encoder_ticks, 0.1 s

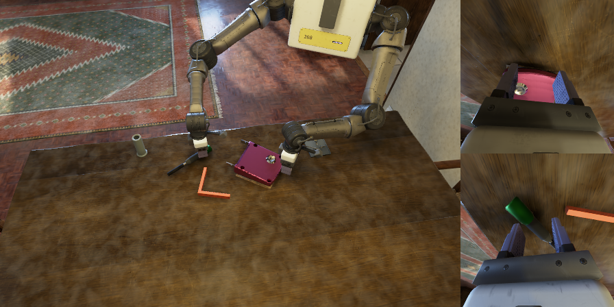R joints 61 42 -77 66 -104 79 -100, 593 -359 73, -6 2 -100, 84 55 -4, 50. L joints 49 6 -56 74 41 -101 -44, 558 16 99, 1 4 -100, 100 -9 1, 64. Torso joints 615. Base. Camera 1345 86 1095, -59 -24 -77, -37 93 -1
2743,2525,1176,2803,860,2942,915,50,2609,2116,1406,2885,2512,898,1544,64,615,0,0,2048

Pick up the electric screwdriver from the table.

2750,2529,1170,2778,866,2930,753,50,2609,2116,1405,2885,2512,898,1544,64,615,0,0,2048
